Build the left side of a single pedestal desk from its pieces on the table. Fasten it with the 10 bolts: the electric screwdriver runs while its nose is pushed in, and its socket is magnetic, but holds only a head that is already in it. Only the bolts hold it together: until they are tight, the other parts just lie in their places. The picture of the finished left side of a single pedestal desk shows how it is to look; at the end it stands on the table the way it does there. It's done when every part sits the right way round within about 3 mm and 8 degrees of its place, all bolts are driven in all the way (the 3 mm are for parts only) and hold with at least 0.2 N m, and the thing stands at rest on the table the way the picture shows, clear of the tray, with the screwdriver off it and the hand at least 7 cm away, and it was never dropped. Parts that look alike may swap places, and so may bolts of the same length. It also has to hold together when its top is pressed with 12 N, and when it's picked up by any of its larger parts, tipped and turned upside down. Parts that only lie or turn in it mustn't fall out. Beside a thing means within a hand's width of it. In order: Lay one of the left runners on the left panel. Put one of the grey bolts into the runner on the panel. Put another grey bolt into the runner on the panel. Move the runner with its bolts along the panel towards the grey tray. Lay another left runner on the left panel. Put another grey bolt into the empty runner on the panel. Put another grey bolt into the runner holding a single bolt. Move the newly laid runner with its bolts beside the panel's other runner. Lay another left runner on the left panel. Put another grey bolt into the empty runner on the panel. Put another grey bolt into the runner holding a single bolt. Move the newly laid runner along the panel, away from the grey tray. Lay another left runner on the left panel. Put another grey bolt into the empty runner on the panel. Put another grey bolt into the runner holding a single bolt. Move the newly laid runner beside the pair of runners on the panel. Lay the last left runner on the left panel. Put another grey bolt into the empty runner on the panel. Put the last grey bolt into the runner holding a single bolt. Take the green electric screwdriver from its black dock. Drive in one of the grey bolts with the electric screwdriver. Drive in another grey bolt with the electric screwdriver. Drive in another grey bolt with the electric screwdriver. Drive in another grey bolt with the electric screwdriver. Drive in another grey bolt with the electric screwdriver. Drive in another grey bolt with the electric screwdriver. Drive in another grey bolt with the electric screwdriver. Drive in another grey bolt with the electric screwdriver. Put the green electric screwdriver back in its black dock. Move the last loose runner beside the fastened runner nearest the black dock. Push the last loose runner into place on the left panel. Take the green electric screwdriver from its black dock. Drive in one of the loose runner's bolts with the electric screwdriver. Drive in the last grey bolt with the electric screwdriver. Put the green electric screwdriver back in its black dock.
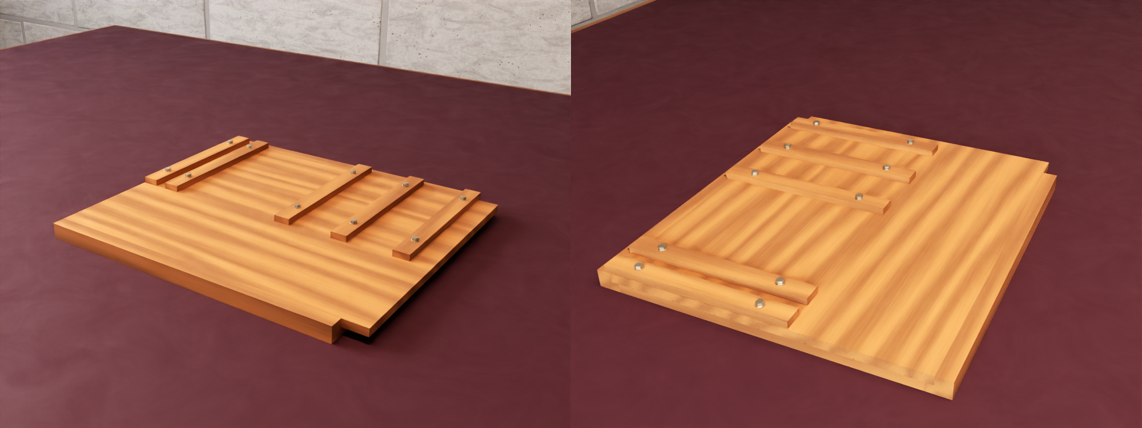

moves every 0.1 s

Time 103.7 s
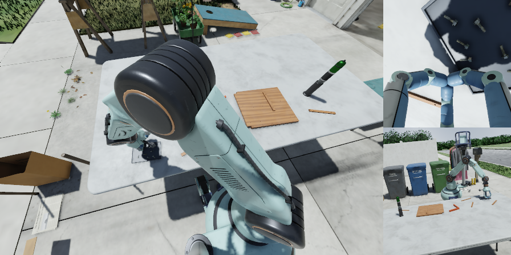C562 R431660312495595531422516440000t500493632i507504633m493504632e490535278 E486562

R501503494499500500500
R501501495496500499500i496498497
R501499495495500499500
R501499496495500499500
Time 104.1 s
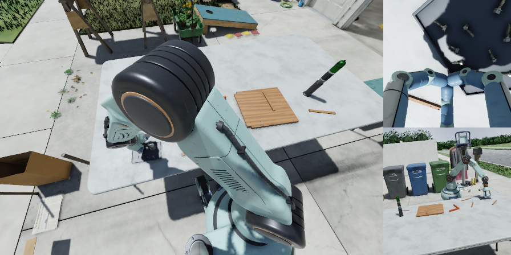C562 R432660309496596528422514439000t500493632i507504633m493504632e490535277 E486562

R500499498
R500498501501500500500t500502499m504498498
R499496504505500501500
R499494507508500501500
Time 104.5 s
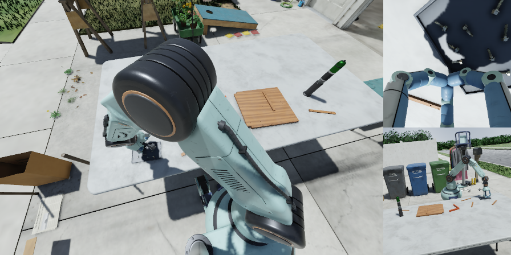C562 R432659310495596529422514439000t500493632i507504633m493504632e490534277 E486562

R499495505507500501500
R499498502504500501500
hold
hold
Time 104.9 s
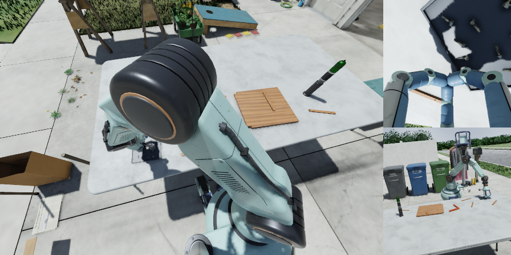C562 R431658311494594535422517441000t500493632i507504633m493504632e490533276 E486562

Rm504499498
hold
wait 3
R501498501
R503494501500501500500
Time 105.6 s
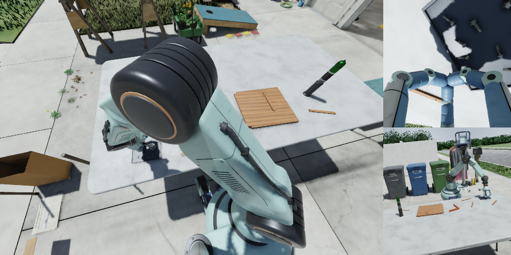C562 R432657311494593535421517441000t500493632i507504633m494504632e491533276 E486562

R507491503i495497496
R515489507499503500500
R525489511499505500500
R535491515499507500500
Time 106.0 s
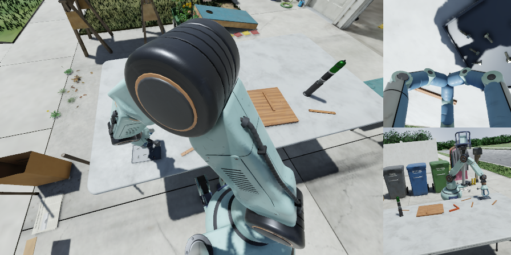C562 R440653315496594534418517445000t500493632i507504633m494504632e496529277 E486562

R543494518498509500500
R549497521498510500500
R550499522498510500500
R549499522498511500500
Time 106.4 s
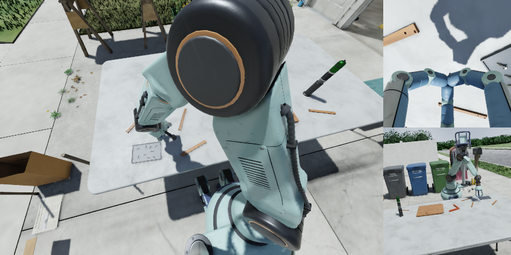C562 R461651324500595532411514457000t500493632i507504633m494504632e507523280 E486562

R549499522499511500500
R550499522499510499500
R551499522499510499500
R550499522499511500500
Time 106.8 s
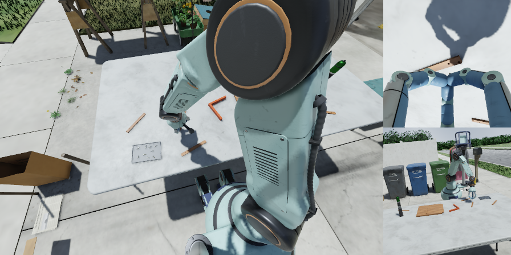C562 R484651334505596529405513472000t500493632i507504633m494504632e518520283 E486562

R550499522499511500500
R549499522499510499500i495497495
R550499523499510499500
R549498523500510499500
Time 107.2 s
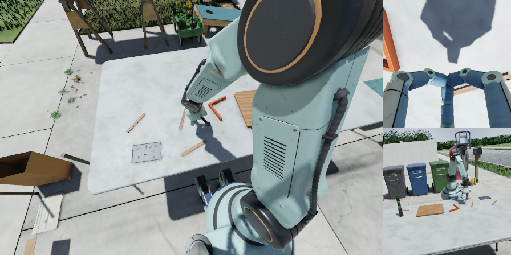C562 R506651344509596526402513487000t500493632i507504633m494505632e526519286 E486562

R548498523500511499500
R549498523500511499500
R550499522500510498500t500501499
R551499522500510498500
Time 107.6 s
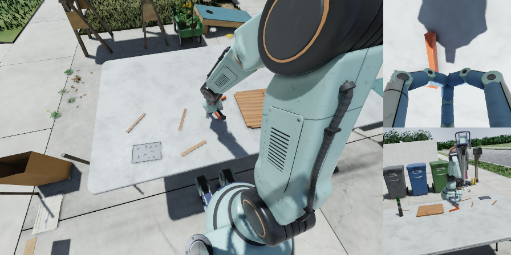C562 R528650353514596524401514502000t500493632i507504632m494504632e534519289 E486562

R550500522500510499500i494497495m503499499
R550500521500511499500
R550499522501511498500
R549498522501510498500
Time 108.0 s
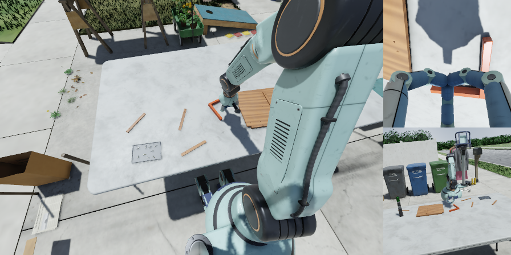C562 R550650363519596522403515518000t500492632i507504632m494504632e541522294 E486562

R548499521501510499500
R550499522501511499500
R551499523501510498500
R550499523501510498500
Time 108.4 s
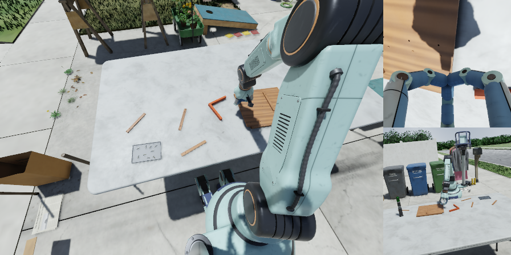C562 R573649372523595519407516533000t500492632i507504632m494504632e548526300 E486562

R550499522501510498500
R550499522501510498500
R550498523502510498500
R550499523502510498500
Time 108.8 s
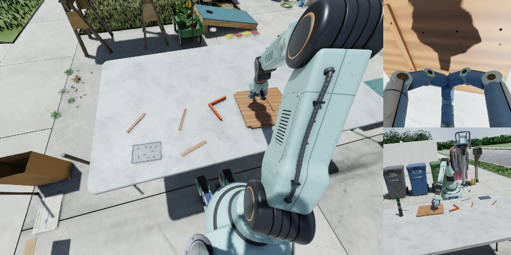C562 R595649382528595517414517548000t500492632i507504632m494504632e557533307 E486562

R548500522502510498500
R544502520502509498500
R536504516501508498500
R526507512501506498500m502499499
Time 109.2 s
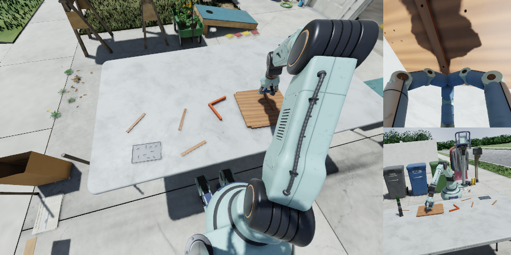C562 R613650390532594514421518559000t500492632i507504632m494504632e566542314 E486562

R517508508t500501500
R508507504501501499500
R502505501
R500503500
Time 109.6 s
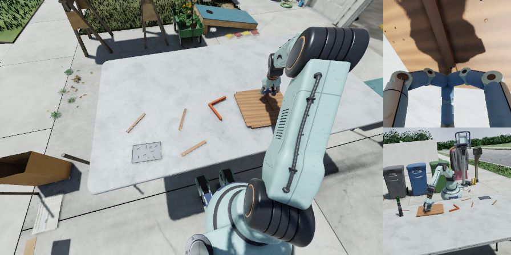C562 R616653392533593514422518560000t500492632i507504632m494504632e569546316 E486562

hold
hold
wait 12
R500502500
R501505499
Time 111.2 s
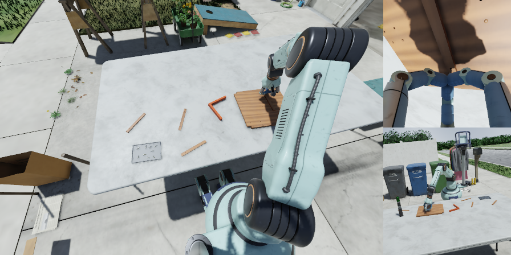C562 R616654392533593514422518560000t500492632i507504632m494504632e569547316 E486562

R501505499
R501504499
hold
R500501500
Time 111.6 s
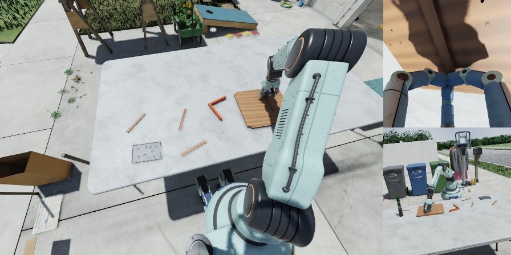C562 R617655391533593514422518560000t500492632i507504632m494504632e569547316 E486562

hold
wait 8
R500501500
hold
R500502500m501498500
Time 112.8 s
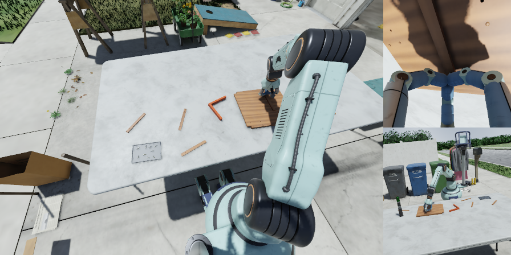C562 R617656391533593514422518560000t500492632i507504632m494504632e569547317 E486562

R500502500
hold
Rt500502500m502499499
Rt500502499i494497495m503499498
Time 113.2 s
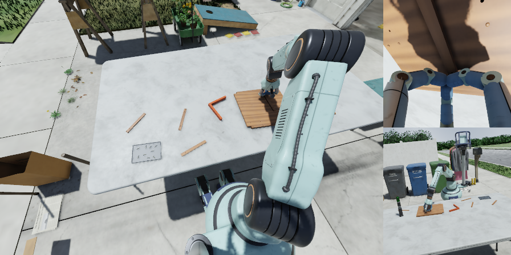C562 R617656391533593514422518560000t500492633i506503631m492504633e569548317 E486562

hold
Rm504499497
hold
hold
Ri496497496
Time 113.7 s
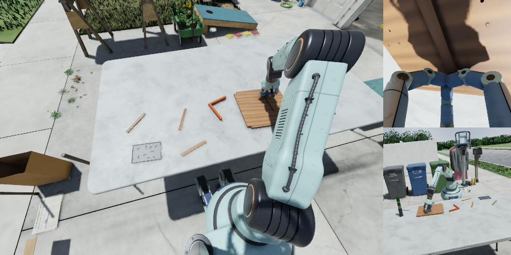C562 R617656391533593514422518560000t500492633i506503631m492504633e569548317 E486562

hold
Ri496498497
Rt500503498
R500497500m504498497
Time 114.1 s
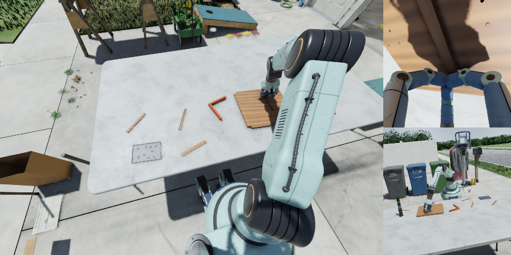C562 R617656391533593514422518560000t500492633i506503631m493504633e569548317 E486562

R499493499
R495487497499499500500i497498498
R487484495498498501500
R472488490497495501500
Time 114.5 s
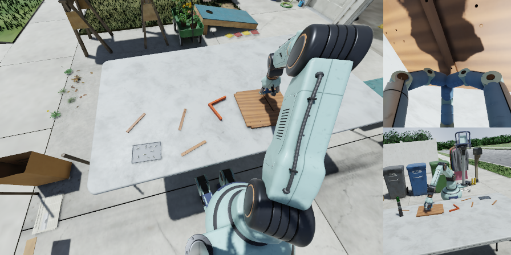C562 R614651390532594514421518559000t500492633i506503631m493504633e567544315 E486562

R459496484494493501500m505498497
R453500482493492501500i497499499
R451501482493491501500
R451501481493491502500
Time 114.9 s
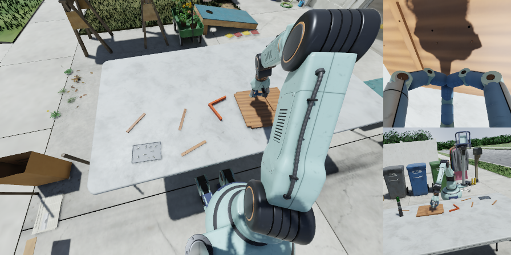C562 R594650383530595509414522547000t500492633i506503631m493505633e558537311 E486562

R452501481493491502500m505497496
R452502482493491502500i498498499
R452502482493491502500
R452502482494491502500i498499499
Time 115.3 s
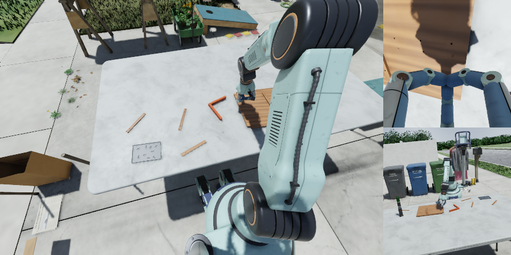C562 R572651374527596504408524532000t500492633i506503632m493504633e549533307 E486562

R452501482494491503500
R452501481493491503500
R453502481493492503500
R452502481494492503500
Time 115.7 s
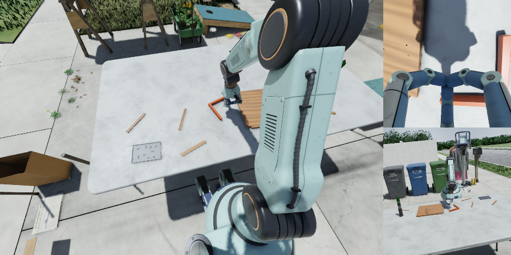C562 R551651366524597498404524517000t500492633i506503632m493504633e541530305 E486562

R451501482494491503500
R450501482494491503500
R450502482494491504500t500504497
R450502482494490504500m505496495
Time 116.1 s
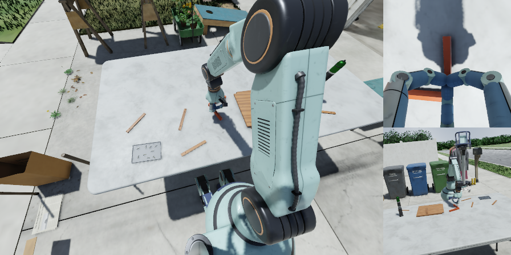C562 R529652357520598493402521502000t500492633i506503632m493504633e532530302 E486562

R450502481494491504500i499499500
R451502482494491504500
R452502482494491504500
R452501482495491504500i498499499
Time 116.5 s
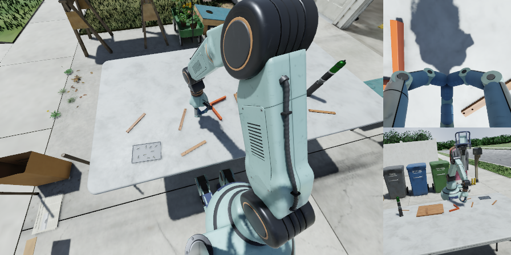C562 R507653349517598487402515486000t500492633i507504633m493504633e524531301 E486562

R452501482495491504500i497499498m505497496
R451502481494491505500t500503498i496498497
R451502481494491505500m504498497
R451502481495491505500
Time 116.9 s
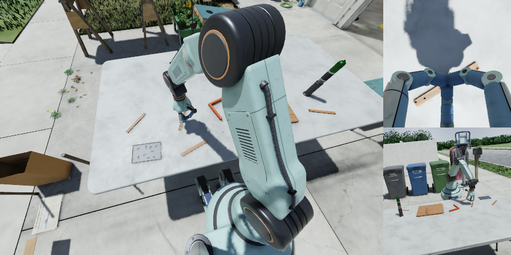C562 R486653341514597482405508471000t500493632i508504633m494504632e515534300 E486562

R452501481495491505500
R452501481495491505500
R452501482495491505500
R452501482495491505500
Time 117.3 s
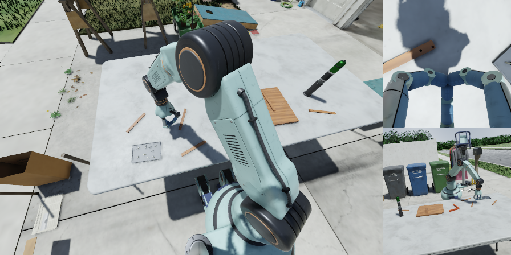C562 R464654332511597476409500458000t500493632i507504633m494504632e505539299 E486562

R453501482496491505500
R452502482496491506500t500502498i495498497
R452502482495492506500
R454503483496492505500
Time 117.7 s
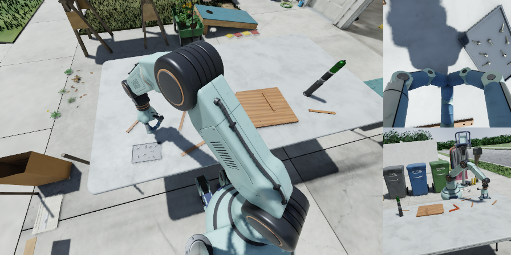C562 R443654324507595471416490446000t500493632i507504633m494504632e495546297 E486562

R459506485497493505500i496498497
R474513490498496504500
R489518496499498502500m504499498
R497515501
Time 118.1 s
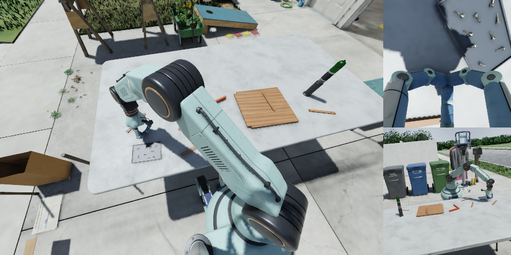C562 R430660319505595468421485441000t500492632i507504633m494504632e488554296 E486562

R499511503
R500507503
R501505502
R501504501
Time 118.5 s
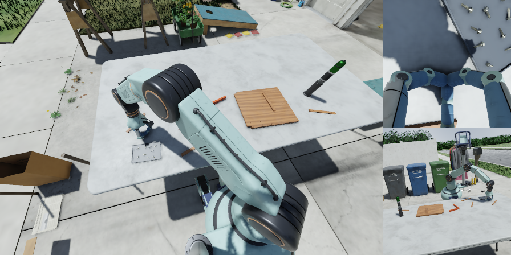C562 R430663320505595468421484441000t500492632i507504632m493505633e487557297 E486562

hold
hold
hold
Rm504497496
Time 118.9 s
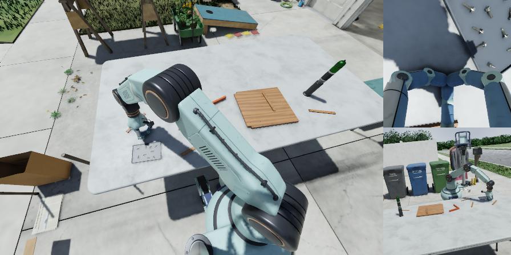C562 R430663320505595468421484441000t500492632i507504632m493505633e487557298 E486562

hold
hold
hold
Rt500507495i491495494m510494492
Rt500508495i490494493m511493491
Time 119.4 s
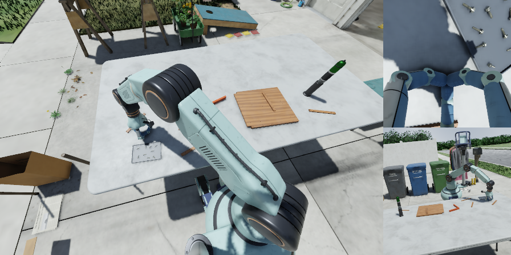C562 R430663320505595468421484441000t500492633i506504632m493504633e487557298 E486562

Rt500504498i495497497m506497496
Rt500500499i501500500m500500499
Rt500498500i502501500m498501500
Rt500497500i503502500
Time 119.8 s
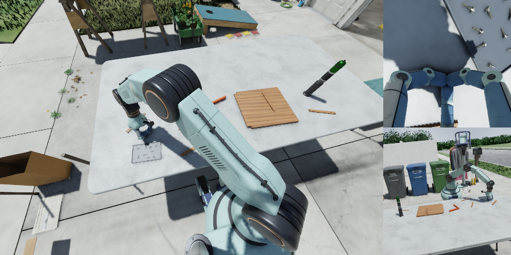C562 R430663320505595468421484441002t500491633i507504632m492505633e487557298 E486562

Rt500498500m498501500
hold
Rt500498500i502502501m497501500
hold
Rt500498500i502501500
hold
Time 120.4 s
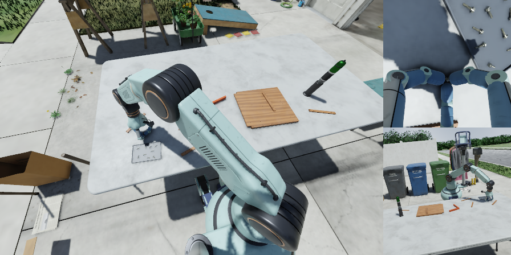C562 R430663320505595468421484441009t500487633i511506633m489506633e487557298 E486562

R499497501t500498500i502501500m498501500
R497491503
R495487505m499501500
R494486507
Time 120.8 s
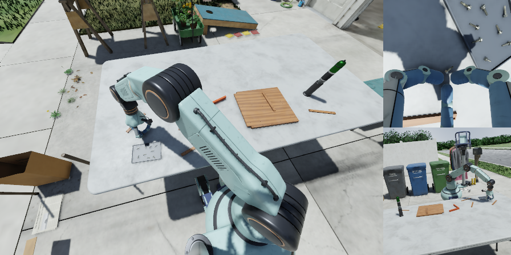C562 R429659322505595468421484441013t500486633i512507633m487507633e487556297 E486562

R495490507
hold
R499499501
hold
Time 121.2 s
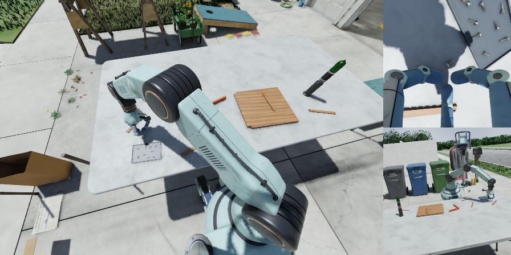C562 R428657324505595468421484441013t500486633i513507633m488507633e487557298 E486562

hold
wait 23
R501502498
R503504496
R505507493
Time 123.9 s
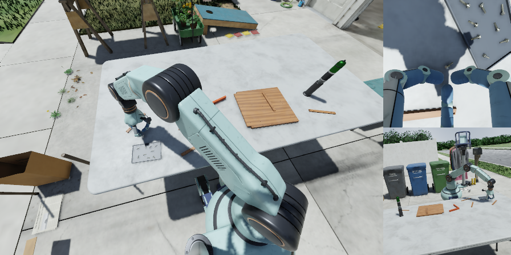C562 R429658322505595468421484441013t500486633i513507633m488507633e487557297 E486562

R506511491
R505513492
R503511496
R501507499
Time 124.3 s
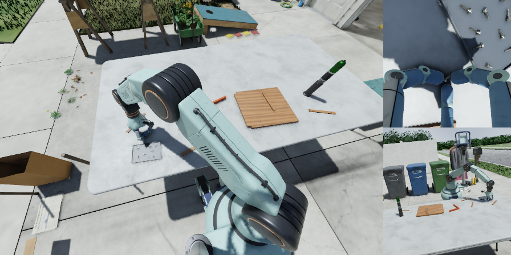C562 R430663320505595468421484441013t500486633i513507633m488507633e487556297 E486562

hold
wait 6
Rt500505500i496497500m504497500
hold
Rt500505500i495497500m504497500
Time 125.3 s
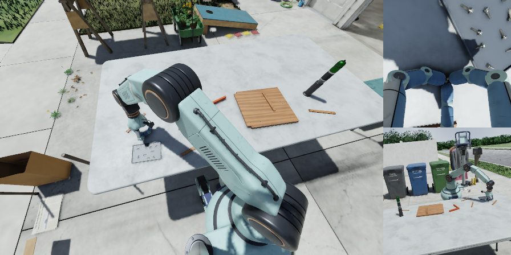C562 R430664320505595468421484441006t500490632i510505633m490506632e487556297 E486562

Rt500505500i495498499m504498500
R500501500t500499500i495498500m500500501
Rt500500499i499499499m501499499
R500502499t500502498i497498497m504497496
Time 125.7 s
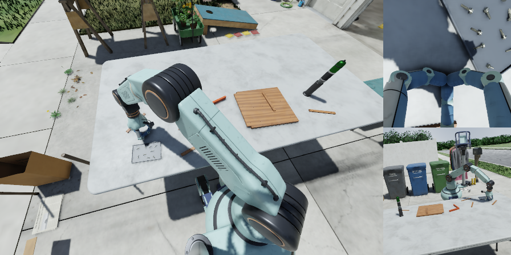C562 R430663320505595468421484441002t500491632i507504633m492505633e487556297 E486562

Rt500504498i496498497m505497496
hold
Ri498499499
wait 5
Rt500503498
hold
hold
Rm504496497
hold
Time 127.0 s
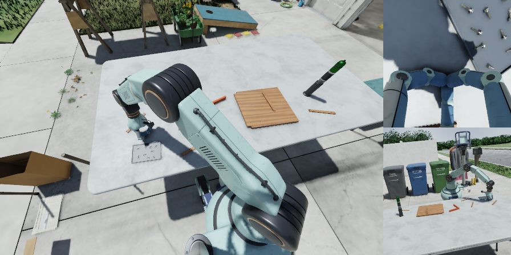C562 R430664320505595468421484441000t500491632i506503631m492505633e487556297 E486562

Ri498499500
hold
R500500500
R500499500
R500497499m505496496
R501495498502501500500t500504497
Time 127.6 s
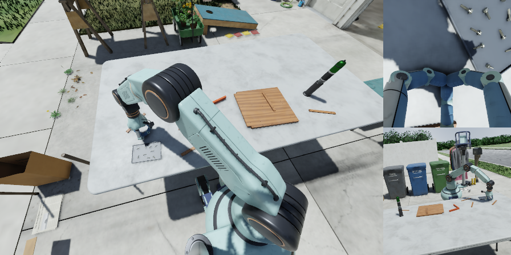C562 R430663320505595468421484441000t500491632i506503632m492504633e487556297 E486562

R501493497507500501500
R501493494513500502500m504497496
R501495491520500503500
R502496489525500503500
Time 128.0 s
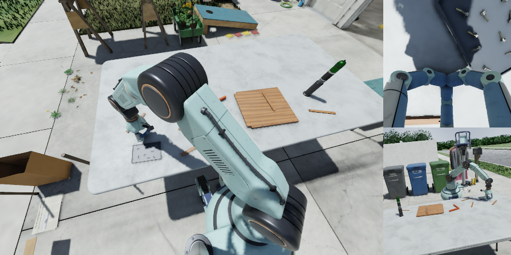C562 R431661318502599487421493439000t500492632i506503632m492504632e489546291 E486562

R502496488527500503500
R501497488526500503500
R501499488523499503500m505498497
R501501489518499503500
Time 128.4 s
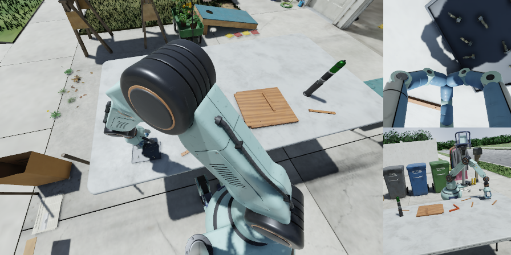C562 R431659313496597524422513439000t500492632i506503632m492504632e490536279 E486562

R501503491509500502500
R501503492502500500500
R501501494497500499500m504498497
R501500495495500499500
